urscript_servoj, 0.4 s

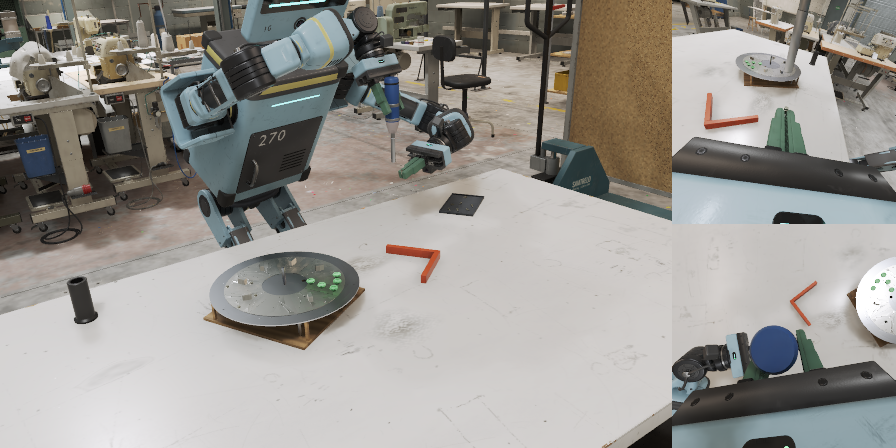R joints 141 11 -81 95 -98 98 -97, 525 11 336, 50 0 -87, 0 -100 0, 34. L joints 83 44 -58 99 -53 49 -65, 518 59 159, 0 -97 -26, -100 1 -1, 2. Torso joints 356. Base. Camera 1489 -1026 645, -69 60 -39, 67 74 -6
servoj([2.4676, 0.1951, -1.4111, 1.6615, -1.7152, 1.7142, -1.6936]) # right
rq_move(176) # right
servoj([1.4521, 0.7602, -1.0076, 1.7316, -0.9273, 0.8612, -1.1415]) # left
rq_move(251) # left
set_torso([0.356])
set_base([0.000, 0.000, 0.0000])

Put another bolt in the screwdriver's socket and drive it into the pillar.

servoj([2.4547, 0.0976, -1.4338, 1.5906, -1.7446, 1.6936, -1.6678]) # right
rq_move(255) # right
servoj([1.4527, 0.7605, -1.0093, 1.7330, -0.9294, 0.8607, -1.1389]) # left
rq_move(255) # left
set_base([0.000, 0.000, 0.0001])
